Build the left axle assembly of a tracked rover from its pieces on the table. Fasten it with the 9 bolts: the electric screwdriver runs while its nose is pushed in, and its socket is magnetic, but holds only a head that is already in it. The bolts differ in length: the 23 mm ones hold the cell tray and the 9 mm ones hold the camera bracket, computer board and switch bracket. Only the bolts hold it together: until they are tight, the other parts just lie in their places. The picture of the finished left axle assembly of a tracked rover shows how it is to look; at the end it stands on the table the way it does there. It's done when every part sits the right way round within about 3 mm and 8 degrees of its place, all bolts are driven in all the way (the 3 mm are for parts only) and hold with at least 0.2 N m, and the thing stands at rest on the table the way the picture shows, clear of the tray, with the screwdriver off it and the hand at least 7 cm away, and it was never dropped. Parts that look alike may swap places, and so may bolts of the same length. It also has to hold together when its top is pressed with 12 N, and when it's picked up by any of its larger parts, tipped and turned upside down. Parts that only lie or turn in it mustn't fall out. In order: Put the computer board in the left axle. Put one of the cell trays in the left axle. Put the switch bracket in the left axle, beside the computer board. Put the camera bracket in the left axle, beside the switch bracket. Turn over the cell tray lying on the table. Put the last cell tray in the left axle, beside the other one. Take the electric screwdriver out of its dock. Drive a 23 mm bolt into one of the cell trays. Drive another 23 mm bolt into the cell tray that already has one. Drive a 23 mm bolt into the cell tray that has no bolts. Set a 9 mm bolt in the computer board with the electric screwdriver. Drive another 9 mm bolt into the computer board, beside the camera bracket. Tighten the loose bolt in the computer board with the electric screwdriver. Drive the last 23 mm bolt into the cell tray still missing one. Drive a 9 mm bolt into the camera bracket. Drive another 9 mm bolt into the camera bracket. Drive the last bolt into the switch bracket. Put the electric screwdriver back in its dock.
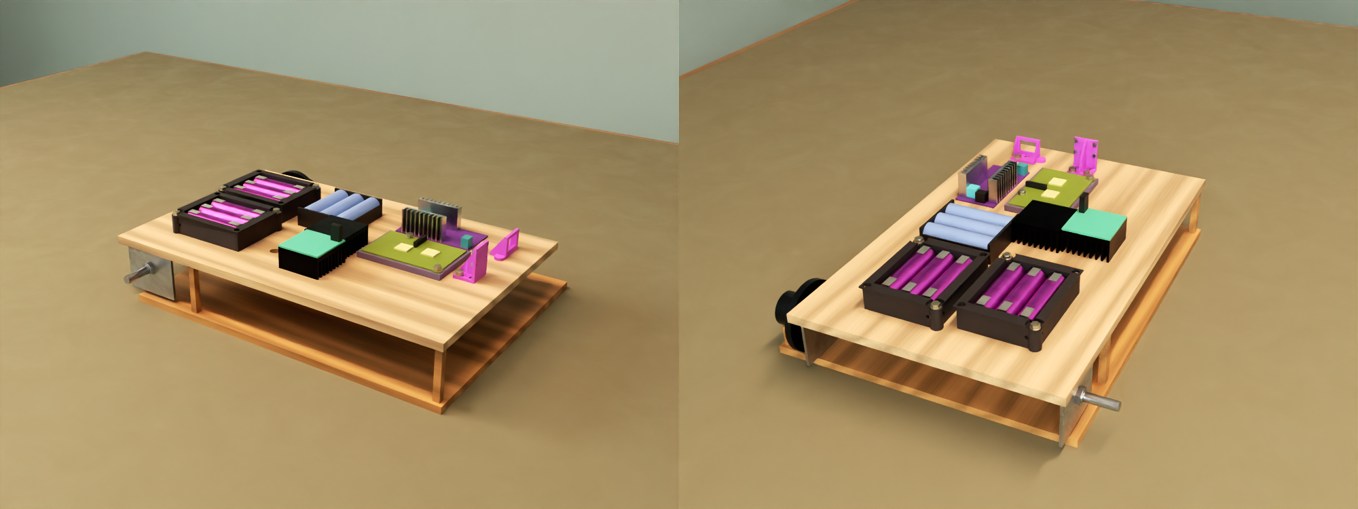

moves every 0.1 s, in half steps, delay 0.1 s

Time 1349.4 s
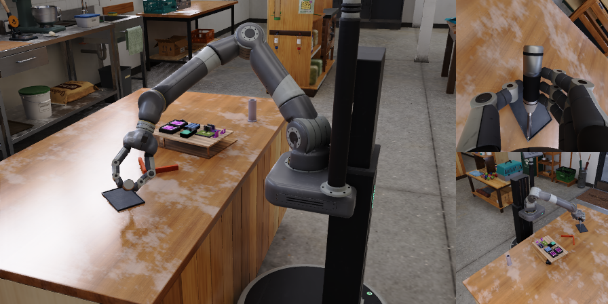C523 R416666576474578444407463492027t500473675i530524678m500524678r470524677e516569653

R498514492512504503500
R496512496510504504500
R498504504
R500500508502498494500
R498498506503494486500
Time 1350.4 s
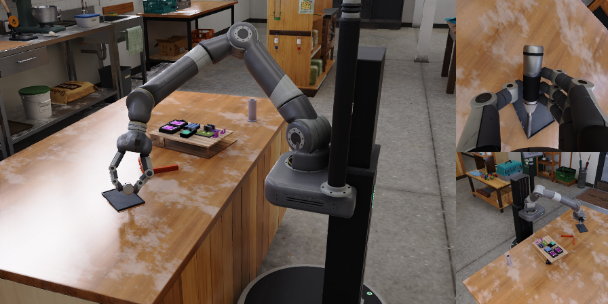C523 R415668576487587452404477484027t500473675i530523678m500524678r470523677e508568644

R496500502505490482500
R496500502505492482500
R496498500505492482500
R496500500503490482500
R496500500503492482500
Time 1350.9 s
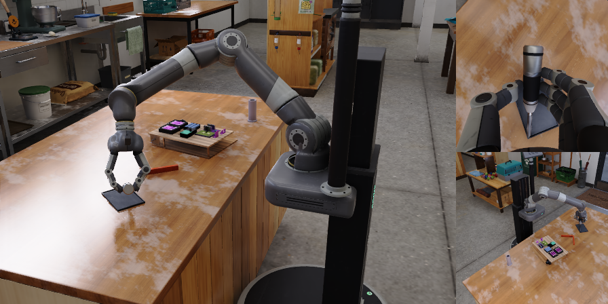C523 R415668576506590456403495475027t500473675i530523678m500524678r470524677e499573638

R496500500505492482500
R496498500505490482500
R496500500505490480500
R496500500505492482500
R496502500505492482500
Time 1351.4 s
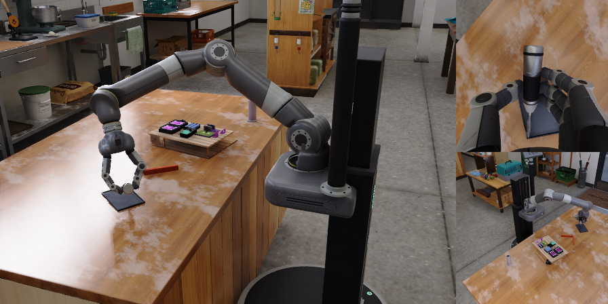C523 R414668576526589462406513467027t500473675i530524678m500524678r470524677e488580631

R498500500505490482500
R496500500505490482500
R496502500505490482500i500482493
R498502500505490482500
R498502500505492482500
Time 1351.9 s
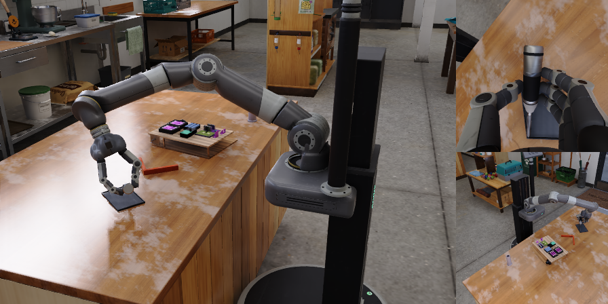C523 R414668575543585469413530461027t500473675i530524678m500524678r470523677e479590621

R498500500503494488500
hold
R502500500498502506500
R506500498495506514500
R506496498493510522500
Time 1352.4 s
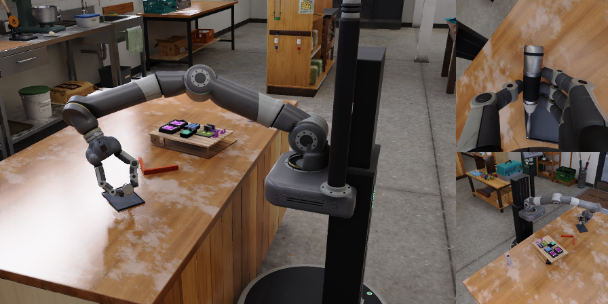C523 R414669575550582472417537459027t500473675i530524678m500524678r470523677e475595616

R506494500491512524500
R506492500491512524500
R504494500491512526500e551454556
R506494500491514526500
R506494500489514527500
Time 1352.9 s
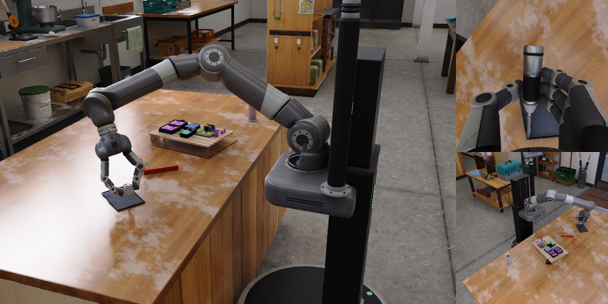C523 R415669575528589464407516466027t500473675i530524678m500524678r470523677e487582629

R504494502491512522500
R502496506493510518500m500487495
R502498506493510518500
R502498504493510518500
R504498504493510518500
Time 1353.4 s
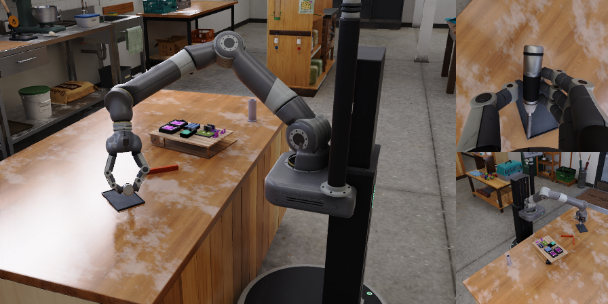C523 R415668575506590456403494475027t500473675i530524678m500524678r470523677e499573638

R504498504493510518500
R504498504495508518500
R502498504495508518500
R502500504493510518500
R504498504493510518500
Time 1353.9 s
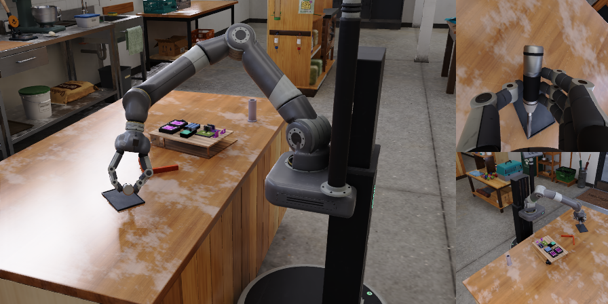C523 R415668576487587452404477484027t500473675i530524678m500524678r470523677e508568644

R504498504495508518500
R502500504495508516500
R502500504494506510500
hold
R500498500
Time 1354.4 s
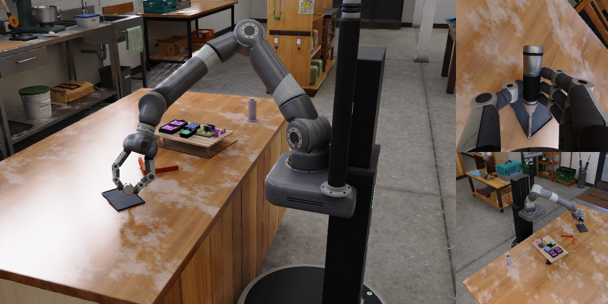C523 R416668576471582450408462492027t500473675i530523678m500524678r470523677e515566648

R502496494
R503490488
R505484484
R512482493496500498500
R520480507492500498500
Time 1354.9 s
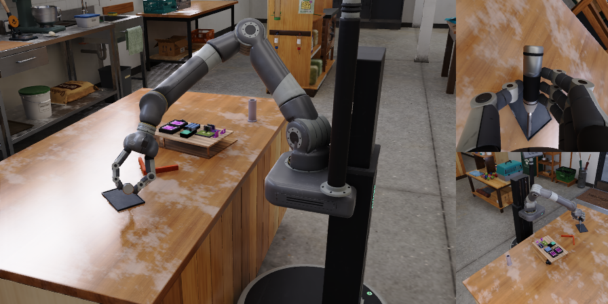C523 R416667574471581450408462492027t500473675i530523678m500524677r470523677e516565647

R525482515492500498500
R523486513492500498500
R512492505494500498500
hold
hold
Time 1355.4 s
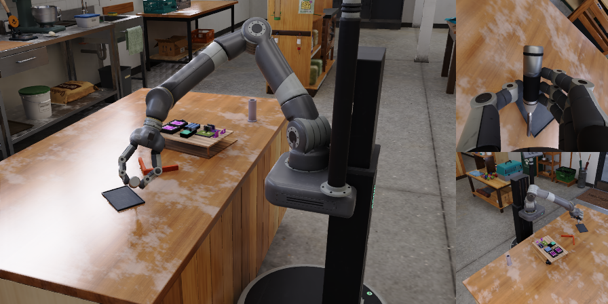C523 R421663576472578445407463495027t500473675i530523678m500524677r470523677e522565652

hold
R502498502m500487496
hold
hold
hold
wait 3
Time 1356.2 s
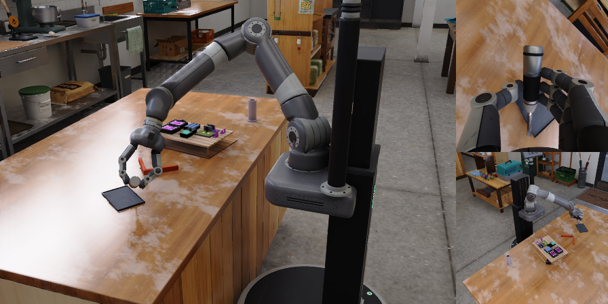C523 R422663576472578444407463495028t500473675i530523678m500524678r470523678e522565652

hold
hold
hold
hold
hold
hold
hold
hold
hold
hold
hold
hold
hold
hold
hold
hold
Rr500483494
hold
hold
hold
hold
hold
hold
hold
hold
hold
hold
hold
hold
hold
hold
hold
hold
hold
hold
hold
hold
hold
hold
hold
hold
Ri500483494
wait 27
R500494502
R502488502
R504476504
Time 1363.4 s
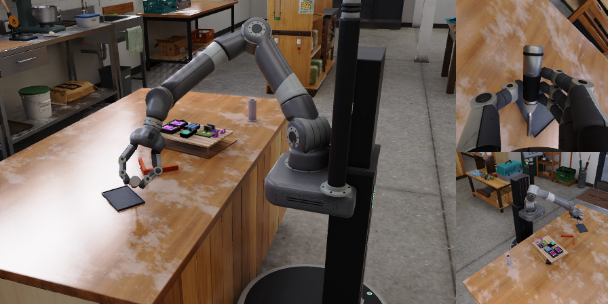C523 R422663576472578444407463495028t500473675i530523678m500524678r470523677e522565652

R506464510498502498500
R511452523496502496500
R518444543492504494500
R527442561486506493500
R536442574484506491500e564512545
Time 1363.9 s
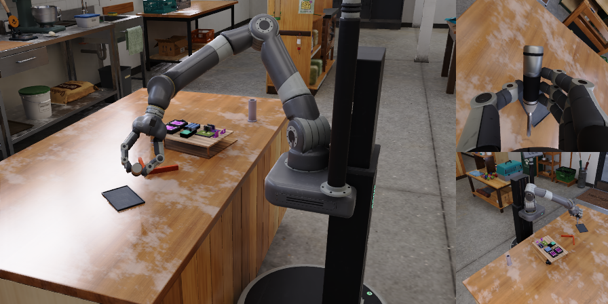C523 R424652581473577443406465498028t500473675i530523678m500524678r470523677e529562654

R538446580482508491500
R538450584482508491500
R538456586480508491500
R538464588480510491500
R540470592480510491500
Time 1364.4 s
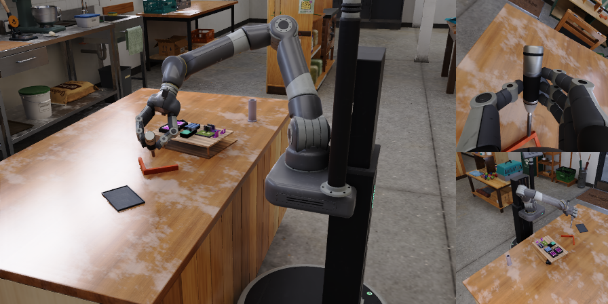C523 R434638603473569433404473511027t500473675i530523678m500524678r470523677e548565664

R541472594478510493500
R541478596478510495500
R541484596478510493500
R541486596480510493500
R541488594480510495500
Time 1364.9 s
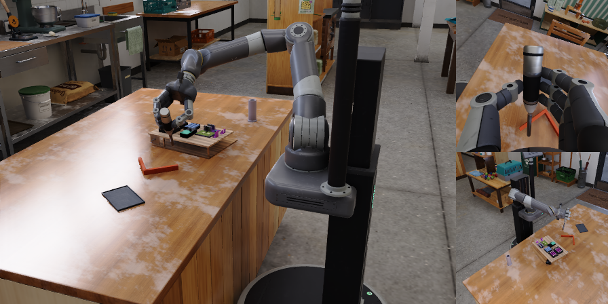C523 R445631629469556423405482525027t500473675i530523678m500524678r470523677e563573673

R543490594478512497500e543544528
R543490596478512497500
R545490598480512497500
R545490596480512497500
R545490594478512499500
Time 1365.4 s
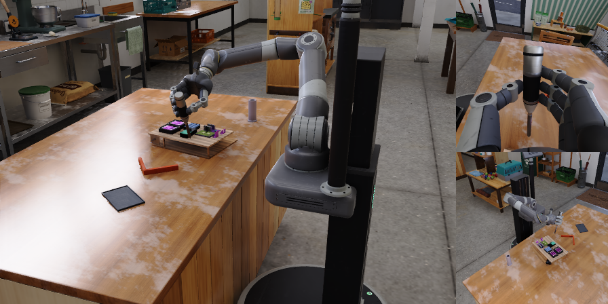C523 R456628655461542418408491539027t500473675i530523678m500524678r470523677e576583679

R547492594478512499500
R548496592480512499500
R548498590480512501500e527548519
R548500592480512501500
R551500594480514501500m500488496
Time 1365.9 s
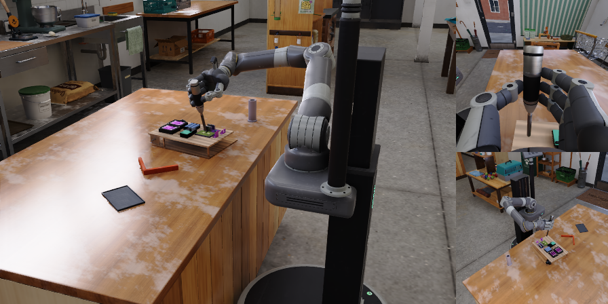C523 R469626681451526417414500551027t500473675i530523678m500524678r470523677e584594683

R548500590482514503500
R548504584482512503500
R544508574484510503500
R535512554488508501500r500483493
R519514529492506500500
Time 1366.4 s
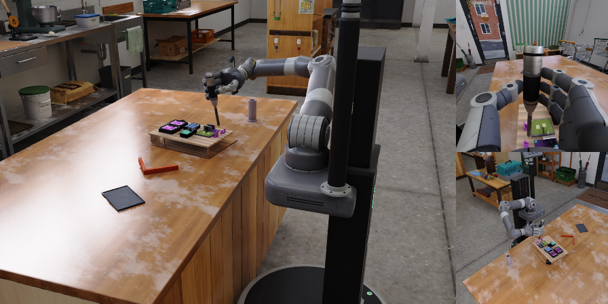C523 R482627705441511420420507560027t500473675i530523678m500524678r470523677e589605686

R507516512
R500512502
R500506500r500483494
hold
hold
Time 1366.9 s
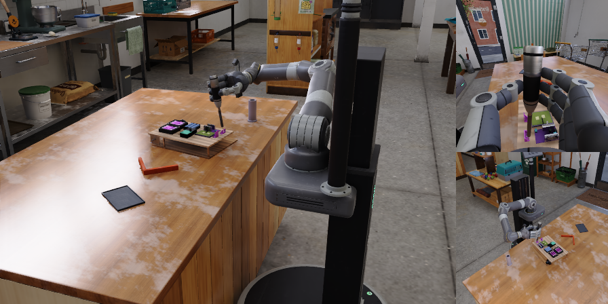C523 R485630710439508421422509562027t500473675i530523678m500524678r470523677e589609687

hold
R500498498
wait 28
R500500500
R498506498
R498512498
R500514498e504516504
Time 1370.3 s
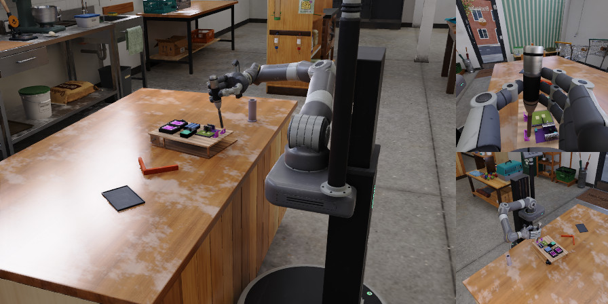C523 R485631709439508421422509562027t500473675i530523678m500524678r470523677e589609687

R500512498
R502508498
R500504498
hold
hold
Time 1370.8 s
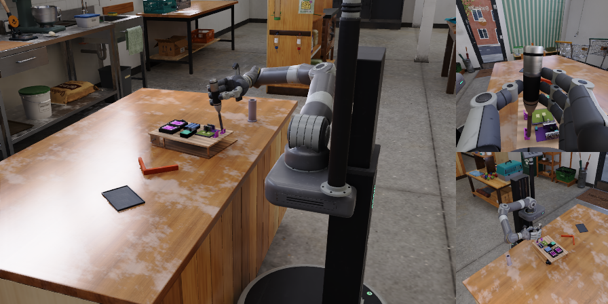C523 R485634709439508421422509562027t500473675i530523678m500524678r470523677e590611688

hold
hold
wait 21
R504498500498500504500
R510498502498500508500
R512498503498500508500
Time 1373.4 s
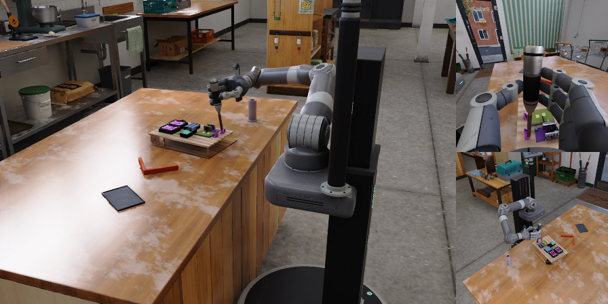C523 R485634709439506421422508562027t500473675i530523678m500524678r470523677e590612688

R512498503496502508500
R512498503496502510500
R514500503498500510500
R510502502498498506500
R504502500
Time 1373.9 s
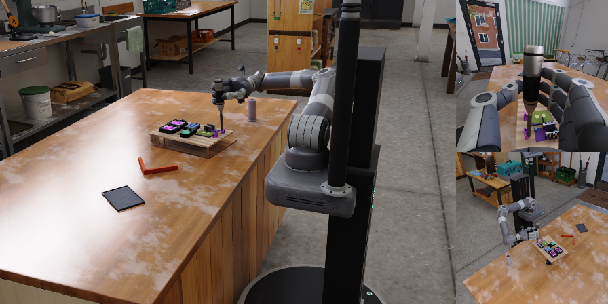C523 R489634710438500422422503562027t500473675i530523678m500524678r470523677e593616688

R500502500
R500502500500500500500
hold
hold
hold
hold
hold
R500500500
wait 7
R500498498i500482493
hold
hold
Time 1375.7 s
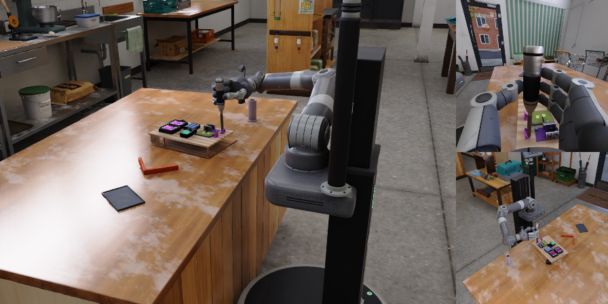C523 R489634710438499422422503562027t500473675i530523678m500524678r470523677e593617688

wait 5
R500498500
hold
hold
hold
hold
R500498498
hold
hold
